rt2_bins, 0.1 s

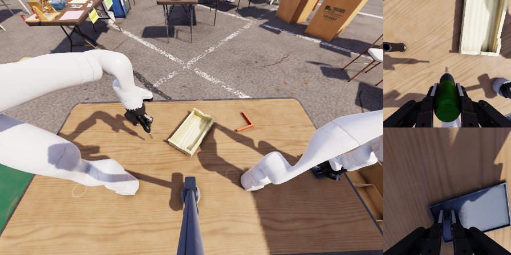R 96 -745 790, 0 0 -100, 98 -18 0, 12. L 296 214 1026, 1 -2 -100, -51 -86 1, 33. Camera -90 -2 1573, 54 -2 -84, -3 -100 0

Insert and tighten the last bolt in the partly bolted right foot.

0 127 128 128 128 128 128 219 128 128 128 128 128 128 186
